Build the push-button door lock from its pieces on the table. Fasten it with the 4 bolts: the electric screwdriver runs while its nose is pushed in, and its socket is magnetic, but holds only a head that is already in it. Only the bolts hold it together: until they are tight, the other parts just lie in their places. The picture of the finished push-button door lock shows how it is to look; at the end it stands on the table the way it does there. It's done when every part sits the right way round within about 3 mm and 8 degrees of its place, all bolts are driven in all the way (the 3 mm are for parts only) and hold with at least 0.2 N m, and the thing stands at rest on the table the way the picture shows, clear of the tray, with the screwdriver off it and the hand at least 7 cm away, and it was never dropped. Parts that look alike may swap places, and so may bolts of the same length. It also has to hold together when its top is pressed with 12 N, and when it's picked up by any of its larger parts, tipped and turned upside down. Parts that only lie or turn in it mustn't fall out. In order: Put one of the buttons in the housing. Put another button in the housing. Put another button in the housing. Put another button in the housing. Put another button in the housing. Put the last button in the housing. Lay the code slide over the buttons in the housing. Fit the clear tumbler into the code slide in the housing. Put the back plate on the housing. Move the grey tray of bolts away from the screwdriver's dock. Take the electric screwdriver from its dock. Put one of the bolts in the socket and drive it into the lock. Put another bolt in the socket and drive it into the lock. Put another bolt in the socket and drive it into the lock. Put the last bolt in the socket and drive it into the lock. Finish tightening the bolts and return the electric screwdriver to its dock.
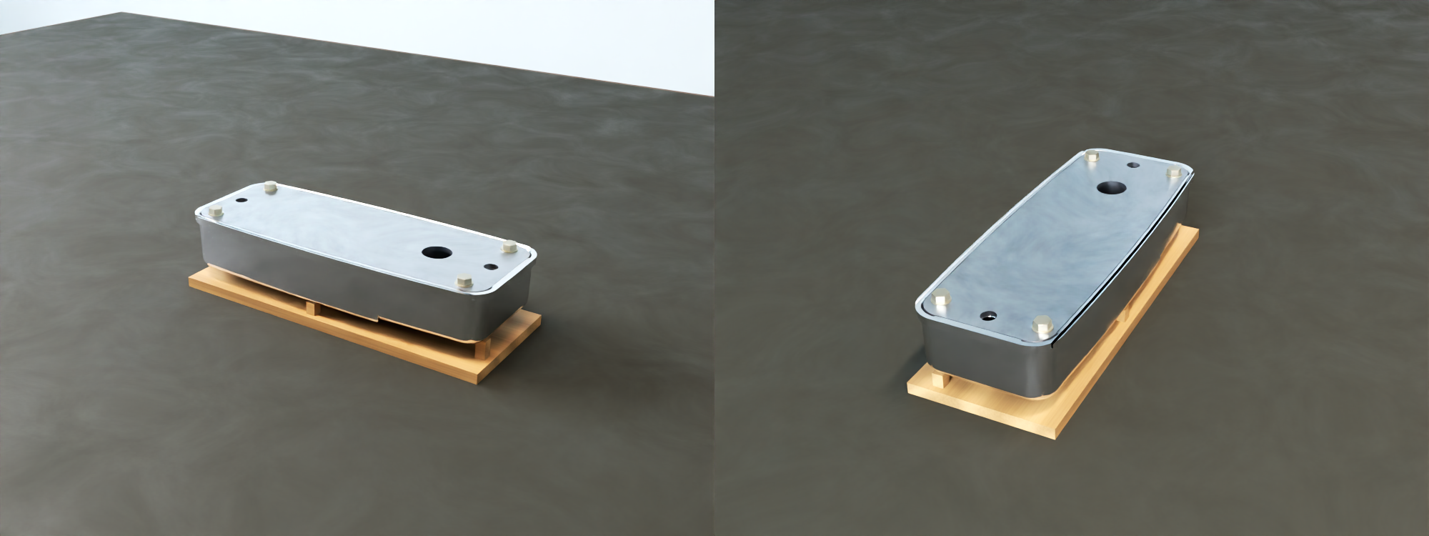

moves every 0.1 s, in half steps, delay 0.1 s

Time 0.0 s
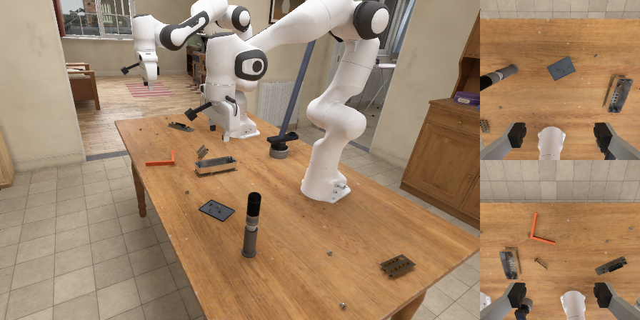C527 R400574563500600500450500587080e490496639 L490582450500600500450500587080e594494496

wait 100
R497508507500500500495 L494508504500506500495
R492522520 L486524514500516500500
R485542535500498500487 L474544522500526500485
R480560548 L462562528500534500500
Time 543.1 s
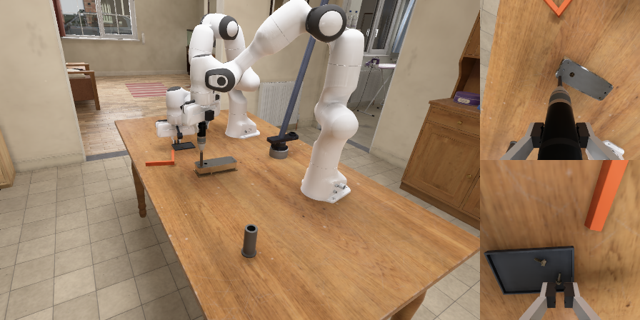C527 R425652587500600500408500460009e476507619 L468604514500600500555500583037e572497498

L500500500
hold
hold
hold
hold
hold
hold
hold
hold
hold
hold
hold
L500502500
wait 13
L500504500
L500510500
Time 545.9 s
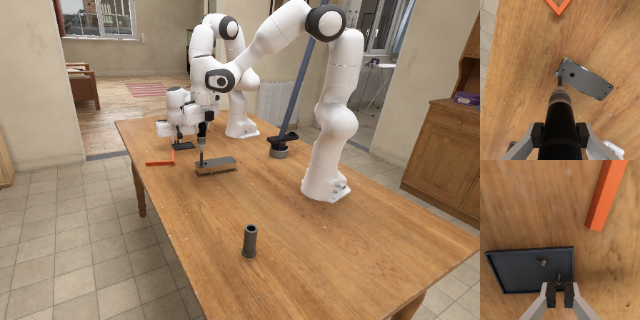C527 R425652587500600500408500460009e476507619 L468604514500600500555500583037e572497498

L502512501
L502510501
hold
L500508500
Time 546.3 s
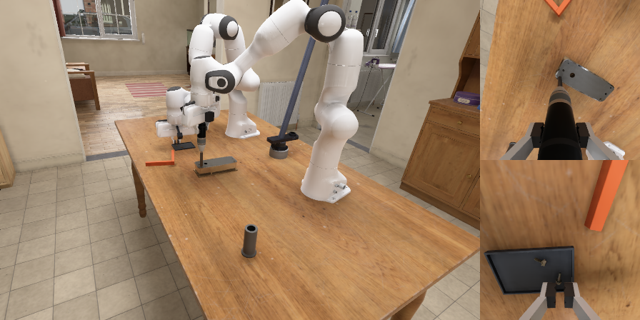C527 R425652587500600500408500460009e476507619 L468605514500600500555500583037e571497498

hold
hold
hold
L502508501
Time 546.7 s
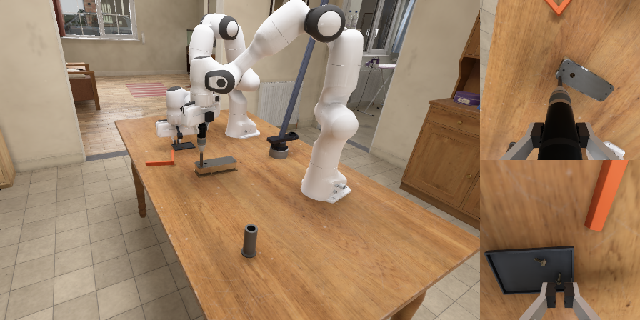C527 R425652587500600500408500460009e476507619 L468605514500600500555500583037e571497498

hold
L500508500
L500508500
hold
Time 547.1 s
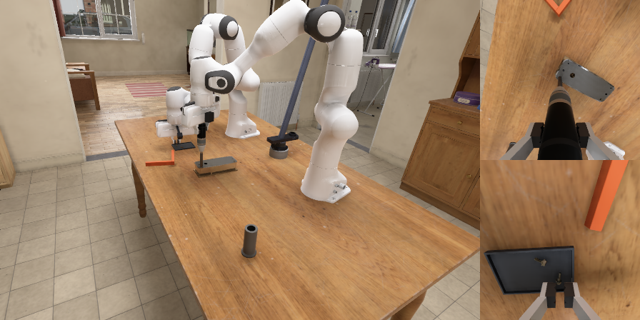C527 R425652587500600500408500460009e476507619 L468605514500600500555500583037e571497498

L503508499
hold
L502502501
L500492500
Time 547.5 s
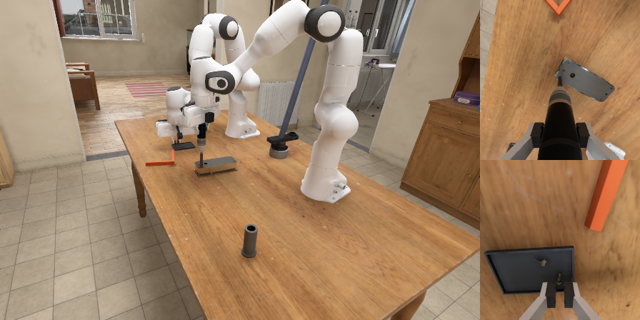C527 R425652587500600500408500460009e476507619 L468606514500600500555500583037e571497498

L500492500
L500498500
L500498500
hold
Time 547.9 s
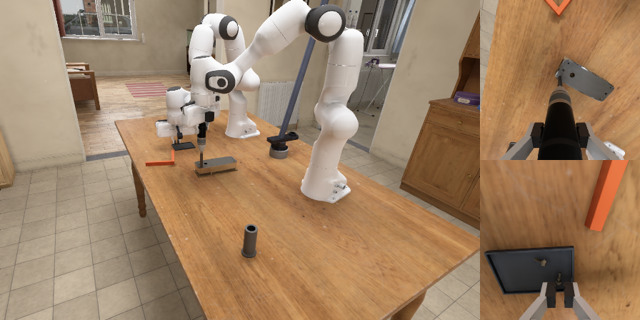C527 R425652587500600500408500460009e476507619 L468605514500600500555500583037e571497498

hold
hold
hold
hold
hold
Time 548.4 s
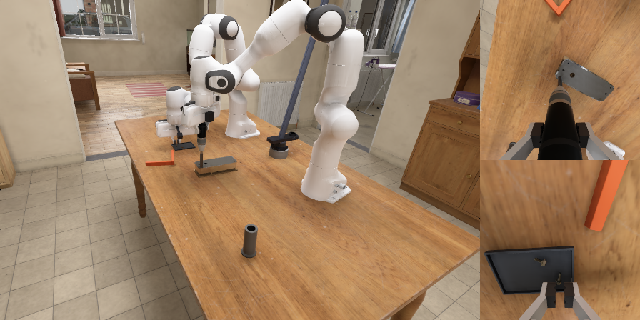C527 R425652587500600500408500460009e476507619 L468605514499600500555500583037e572497498

hold
hold
hold
hold
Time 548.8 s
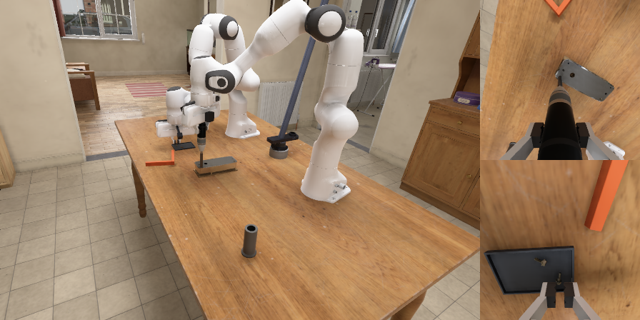C527 R425652587500600500408500460009e476507619 L468605514500600500555500583037e571497498

hold
L500502500
L500510500
L500516500
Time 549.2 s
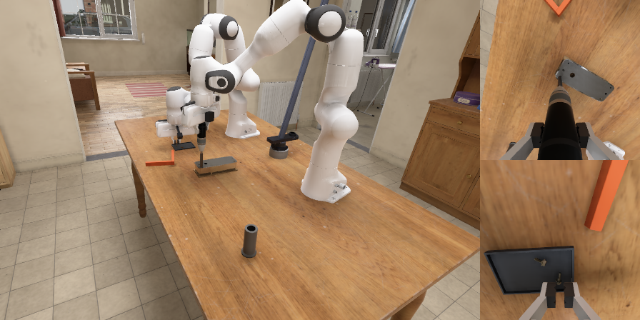C527 R425652587500600500408500460009e476507619 L468605514500600500555500583037e571497498

hold
hold
L502496501
L502490501
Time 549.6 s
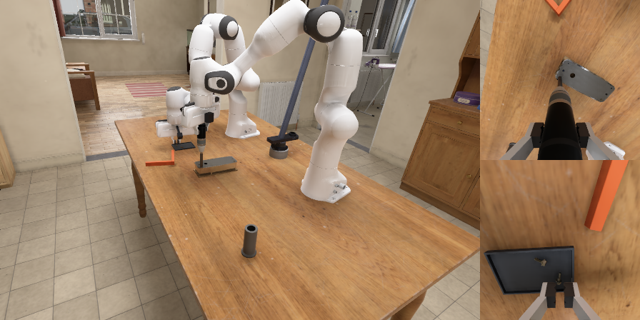C527 R425652587500600500408500460009e476507619 L468606514500600500555500583037e571498498

hold
L500500500
L500500500
hold
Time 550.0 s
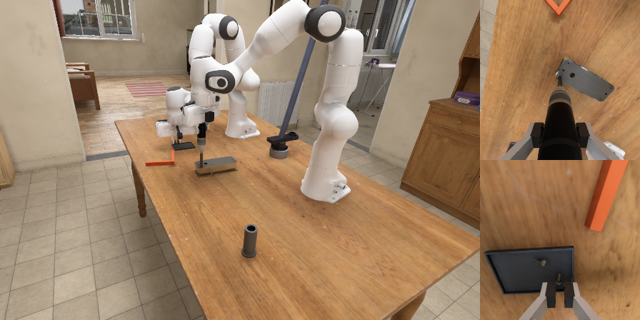C527 R425652587500600500408500460009e476507619 L468605514500600500555500583037e571497498

hold
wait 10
L500498500500512500500
L500496500500528500500
L500496500501538498500
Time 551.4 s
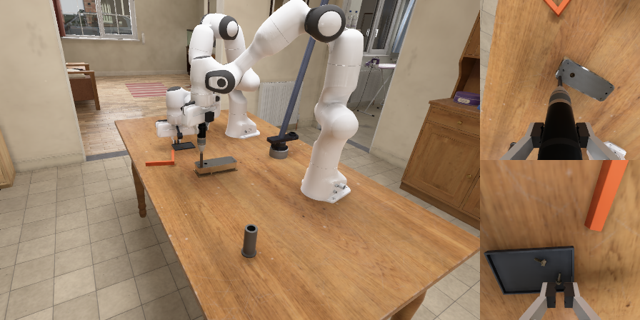C527 R425652587500600500408500460009e476507619 L468605514499600500558500581037e571497498

L500496500501538498500
L500496500500538500500
L500496500500538500500
L500496500501538498500
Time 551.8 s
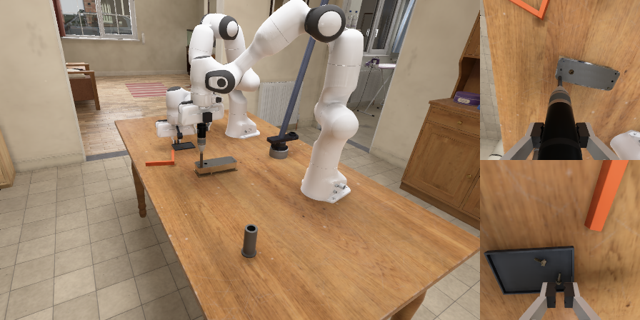C527 R425652587500600500408500460009e476507619 L468605514499600500579501561037e571497498

L500496500501538498500
L500496500500538500500
L500496500500538500500
L500496500500538500500
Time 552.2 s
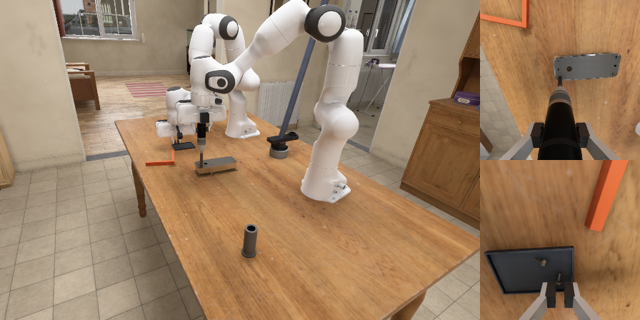C527 R425652587500600500408500460009e476507619 L468605514500600500593500536037e571497498

L500496500500538500500
L500496500500538500500
L500496500500536500500
L500496500500536500500
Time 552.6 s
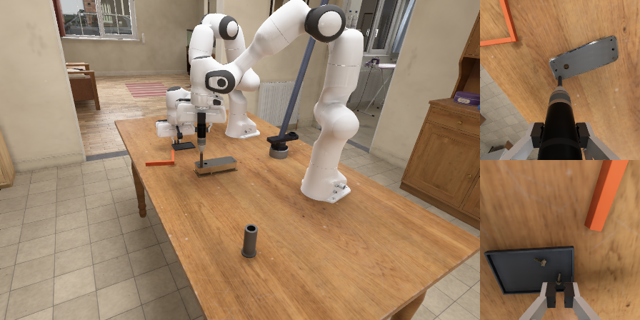C527 R425652587500600500408500460009e476507619 L468605514500600500600500507037e571497498

L500496500500538500500
L500496500500538500500
L500496500500538500500
L500496500500538500500
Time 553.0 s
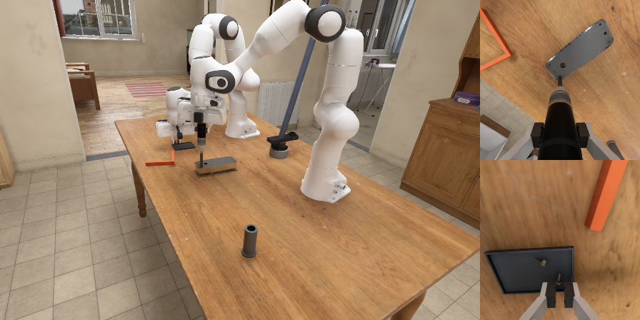C527 R425652587500600500408500460009e476507619 L468605514499600500598501479037e571497498

L500496500500538500500
L500496500500538500500
L501496498500538500500
L501496498500538500500
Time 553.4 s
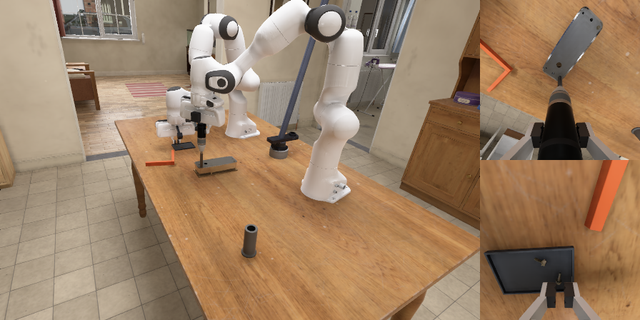C527 R425652587500600500408500460009e476507619 L468605514499600500587500451037e571497498

L500496500500538500500
L500496500498538499500
L500496500498538499500
L500496500500538500500
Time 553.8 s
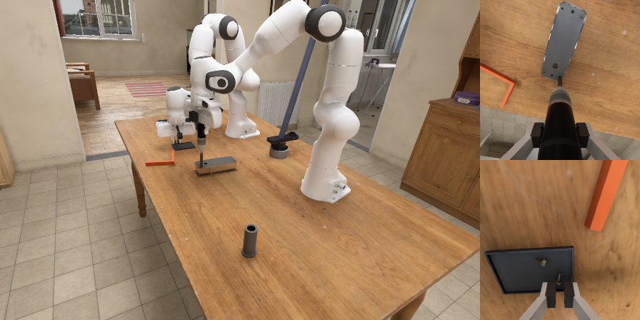C527 R425652587500600500408500460009e476507619 L468605514499600500569501428037e571497498

L500496500500538500500
L500496500500538500500
L500496500500536500500
L500496500500536500500
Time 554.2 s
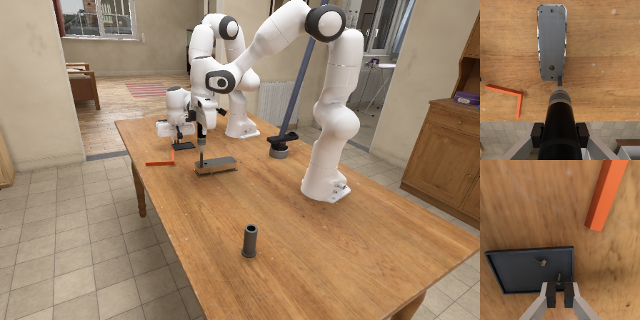C527 R425652587500600500408500460009e476507619 L468605514499600500545501411037e571497498

L500496500500538500500
L500496500500538500500
L498496499500538500500
L498496499500538500500
